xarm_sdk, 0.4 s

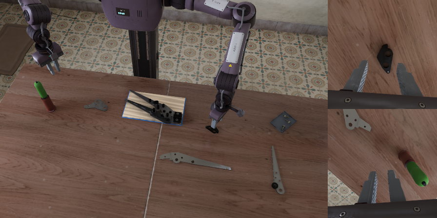R 428 -289 256, 0 0 -100, 82 -57 0, 18. L 464 466 70, 0 0 -100, 86 -52 0, 48. Base. Camera 1206 315 1170, -57 -8 -81, -15 99 1
right.set_servo_cartesian([428.3, -288.8, 256.4, -179.9, 0.0, 55.0])
right.set_gripper_position(135)
left.set_servo_cartesian([463.9, 466.5, 69.7, 179.8, 0.0, 58.9])
left.set_gripper_position(368)
base.move(0.0, 0.0, 0.0)

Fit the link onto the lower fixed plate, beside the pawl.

right.set_servo_cartesian([428.1, -289.0, 256.1, -179.9, -0.1, 55.0])
left.set_servo_cartesian([464.1, 465.9, 66.7, 179.8, -0.1, 58.5])
